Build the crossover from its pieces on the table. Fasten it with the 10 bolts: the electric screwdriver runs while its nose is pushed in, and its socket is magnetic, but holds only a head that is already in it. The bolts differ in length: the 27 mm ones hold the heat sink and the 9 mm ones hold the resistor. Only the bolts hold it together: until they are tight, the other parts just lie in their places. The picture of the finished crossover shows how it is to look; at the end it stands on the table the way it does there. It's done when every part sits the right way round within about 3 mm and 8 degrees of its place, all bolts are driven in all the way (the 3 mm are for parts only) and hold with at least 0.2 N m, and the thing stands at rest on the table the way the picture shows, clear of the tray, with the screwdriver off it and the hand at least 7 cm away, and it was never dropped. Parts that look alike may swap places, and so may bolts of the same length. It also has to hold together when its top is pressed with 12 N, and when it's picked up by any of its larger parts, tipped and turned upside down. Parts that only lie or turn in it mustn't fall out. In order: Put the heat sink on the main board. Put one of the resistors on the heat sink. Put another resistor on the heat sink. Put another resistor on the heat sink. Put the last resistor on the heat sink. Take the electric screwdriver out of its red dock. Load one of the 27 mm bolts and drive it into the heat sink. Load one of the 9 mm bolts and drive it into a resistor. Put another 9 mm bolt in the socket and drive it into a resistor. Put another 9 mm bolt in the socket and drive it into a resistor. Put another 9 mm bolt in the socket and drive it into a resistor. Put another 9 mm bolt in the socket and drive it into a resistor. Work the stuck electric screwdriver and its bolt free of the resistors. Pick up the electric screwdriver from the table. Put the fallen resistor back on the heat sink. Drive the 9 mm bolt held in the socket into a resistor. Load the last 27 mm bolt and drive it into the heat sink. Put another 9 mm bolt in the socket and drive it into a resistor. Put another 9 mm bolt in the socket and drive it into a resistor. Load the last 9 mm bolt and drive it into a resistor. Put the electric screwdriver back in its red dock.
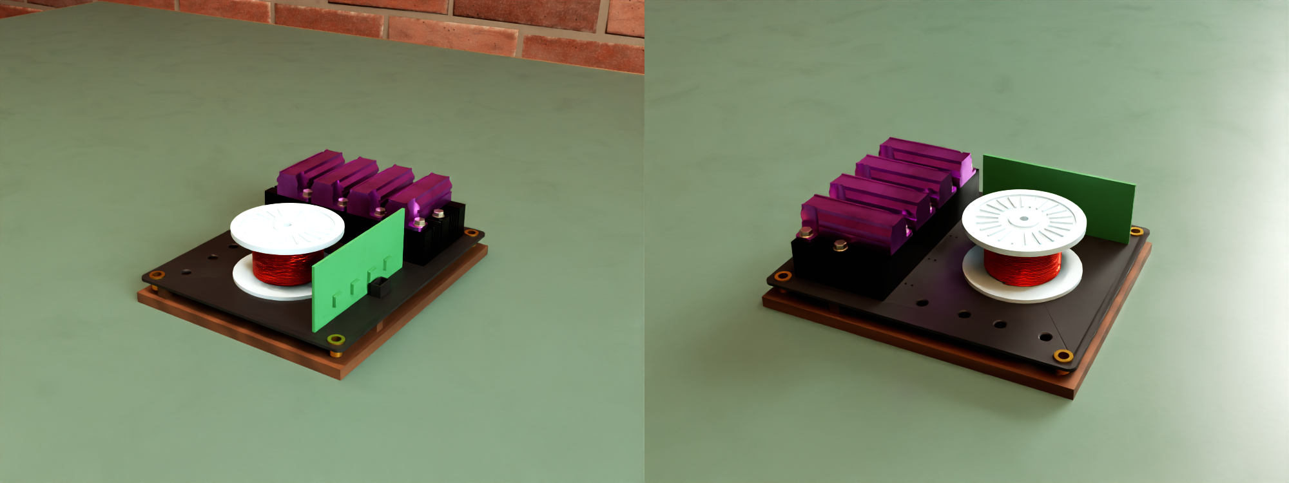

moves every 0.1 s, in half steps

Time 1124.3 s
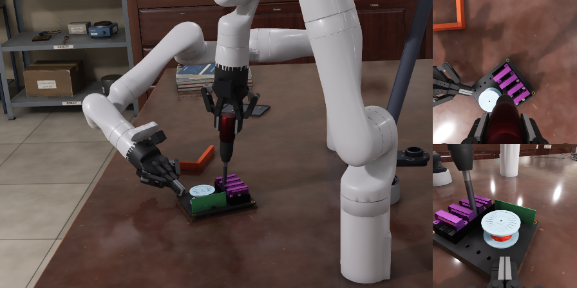C522 R465684646565547441433498425000e472616735 L497643639489599509594514468037e535519574

hold
hold
hold
hold
hold
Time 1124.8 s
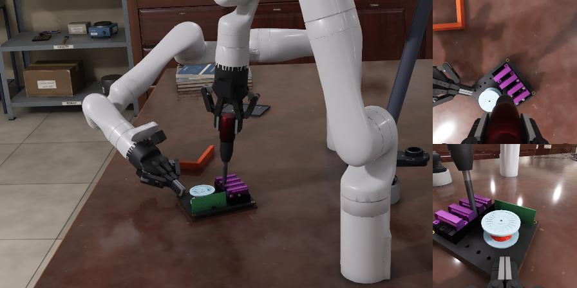C522 R465684646566547441434498425000e472616735 L497643639489599509594514468037e535519574

hold
hold
hold
hold
hold
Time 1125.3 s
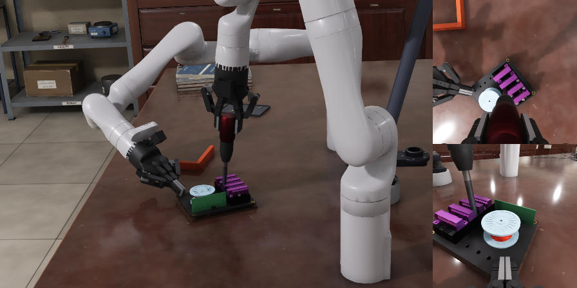C522 R465684646566547441434498425000e472616735 L497643639489599509594514468037e535519574

hold
hold
hold
hold
hold
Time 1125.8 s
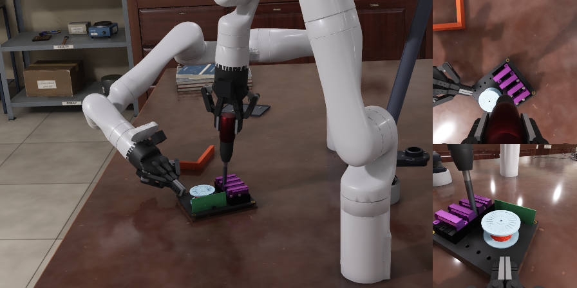C522 R465684646566547441434498425000e472616735 L497643639489599509594514468037e535519574

R483564521
hold
hold
hold
hold
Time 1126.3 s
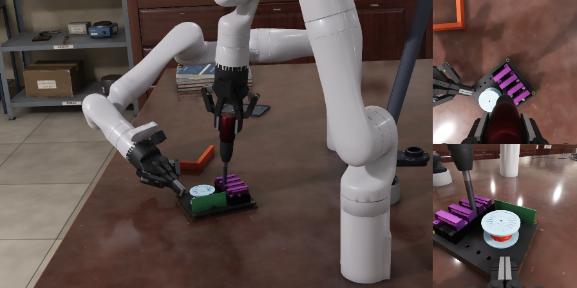C522 R465684646566547441434498425000e472616735 L497643639489599509594514468037e535519574

hold
hold
hold
hold
hold
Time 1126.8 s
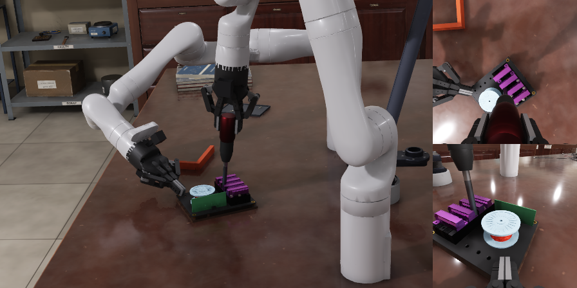C522 R465684646566547441434498425000e472616734 L497643639489599509594514468037e535519574

hold
hold
hold
hold
hold
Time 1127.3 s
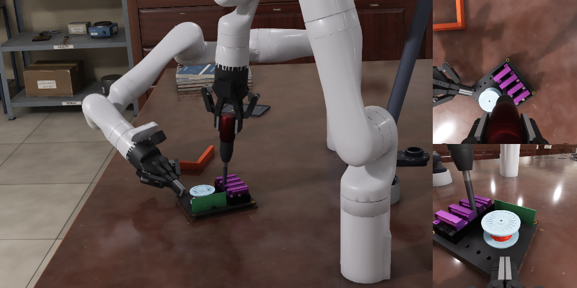C522 R465684646566547441434498425000e472616734 L497643639489599509594514468037e535519574

hold
hold
hold
hold
hold
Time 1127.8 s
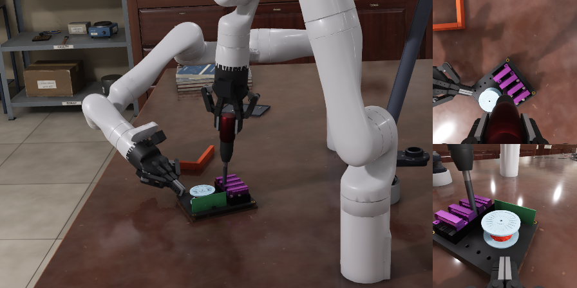C522 R465684646566547441434498425000e472616734 L497643639489599509594514468037e535519574

hold
hold
hold
hold
R483564521
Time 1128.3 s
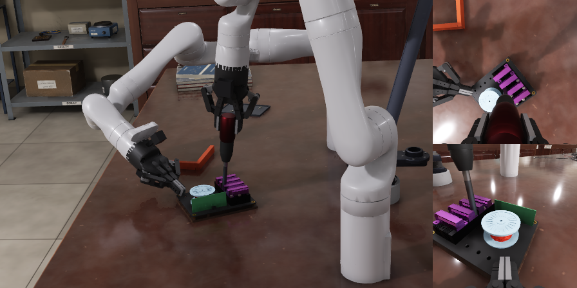C522 R466684646566547441434498425000e472616734 L497643639489599509594514468037e535519574

hold
hold
hold
hold
hold
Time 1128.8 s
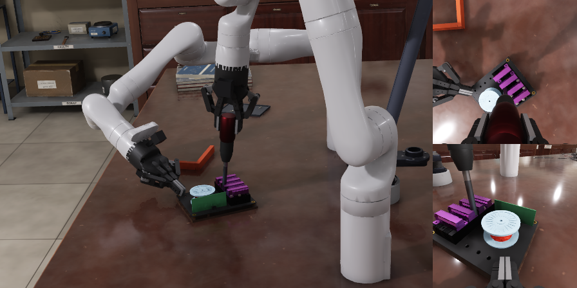C522 R466684646566547441434498425000e472616734 L497643639489599509594514468037e535519574

hold
hold
hold
hold
hold
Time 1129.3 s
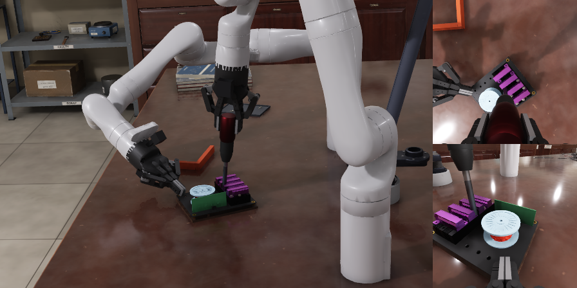C522 R466684646566547441434498425000e472616734 L497643639489599509594514468037e535519574

hold
hold
hold
hold
hold
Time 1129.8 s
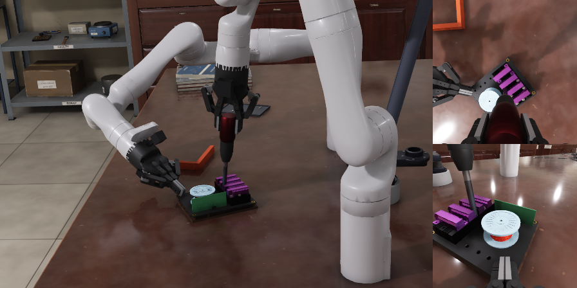C522 R466684646566547441434498425000e472616734 L497643639489599509594514468037e535519574

hold
hold
hold
hold
hold
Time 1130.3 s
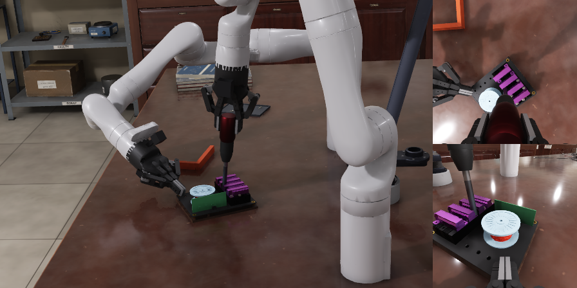C522 R466684646566547441434498425000e472616734 L497643639489599509594514468037e535519574

hold
hold
hold
hold
hold
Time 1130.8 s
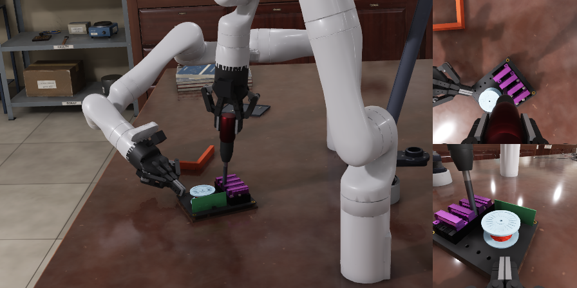C522 R466684646566547441434498425000e472616734 L497643639489599509594514468037e535519574

hold
hold
hold
hold
hold
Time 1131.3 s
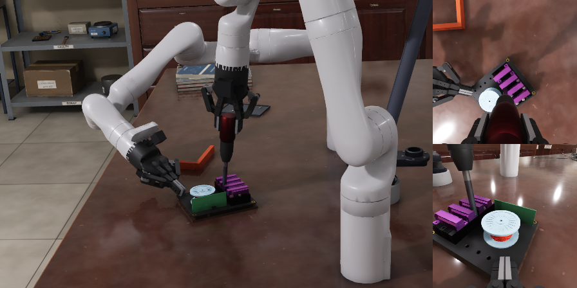C522 R466684646566547441434498425000e472616734 L497643639489599509594514468037e535519574

hold
hold
hold
hold
hold
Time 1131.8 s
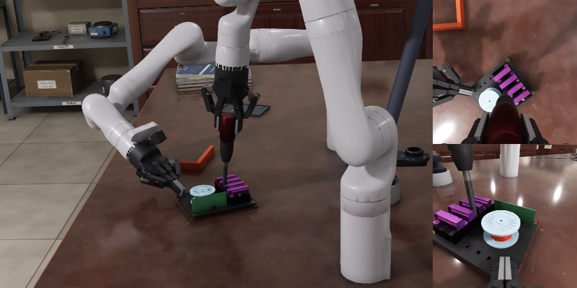C522 R466684646566547441434498425000e472616734 L497643639489599509594514468037e535519574

hold
hold
hold
hold
hold
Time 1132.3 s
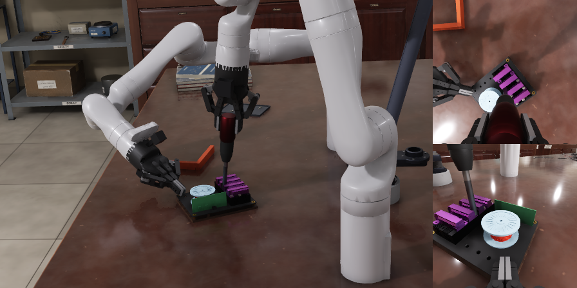C522 R466684646566547441434498425000e472616734 L497643639489599509594514468037e535519574

hold
R483564521
L530500499
R485564521 L526500500499504496500
L524500500
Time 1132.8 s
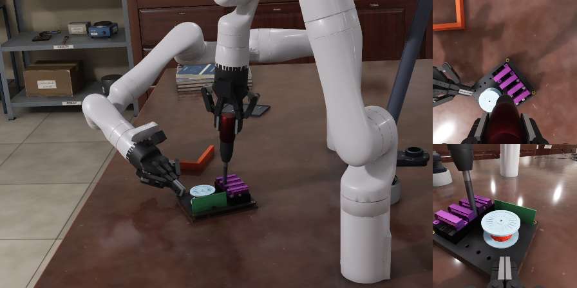C522 R466684646566547441434498425000e472616734 L497643639489599509594513467037e535519574

R487562522 L522500501501504494500
R489562522 L518498501
L516498502501502494500
R491562522 L514498502501502492500
L514498502
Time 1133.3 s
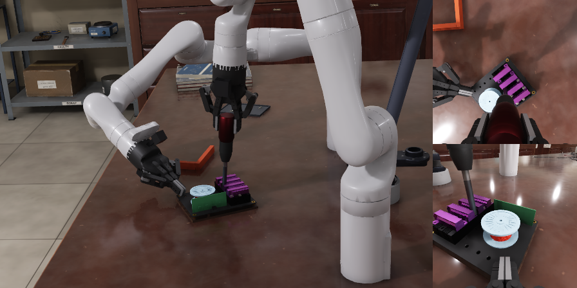C522 R466684646565547440433498426000e473615735 L496642640491599508594511467037e534520575

hold
L516498502
L516498500503502493500
hold
hold
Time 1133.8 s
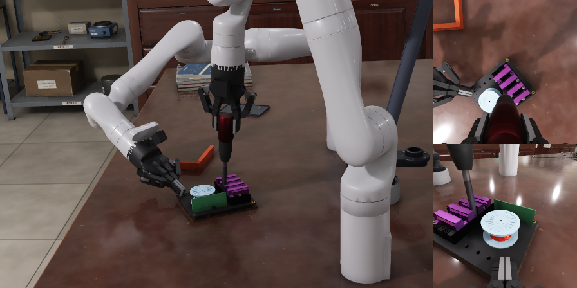C522 R466684646565547440433498426000e473615736 L496642639492599508594511467037e533520575

hold
hold
hold
hold
hold
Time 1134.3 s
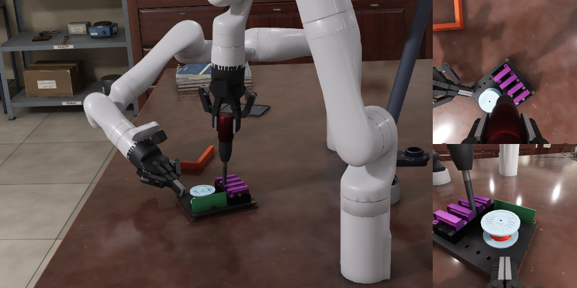C522 R466684646565547440433498426000e473615736 L496642639492599508594511467037e533520575

hold
hold
hold
hold
hold
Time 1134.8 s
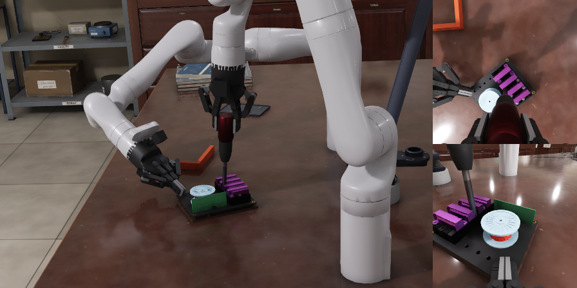C522 R466684646565547440433498426000e473615736 L496642640492599508594511467037e533520575

hold
hold
hold
hold
hold
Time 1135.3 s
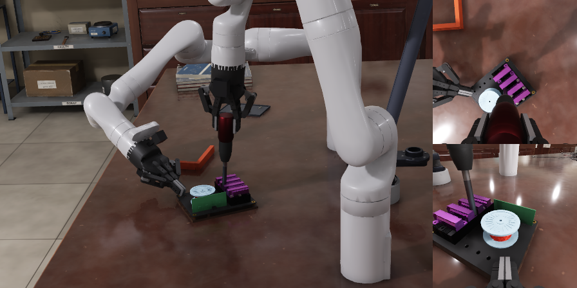C522 R466684646565547440433498426000e473615736 L496642639492599508594511467037e533520575

hold
hold
hold
hold
hold
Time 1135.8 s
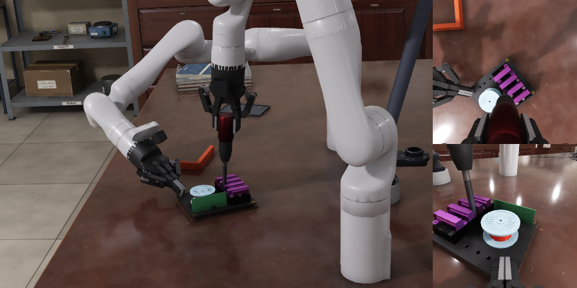C522 R466684646565547440433498426000e473615736 L496642640492599508594511467037e533520575

hold
hold
hold
hold
hold
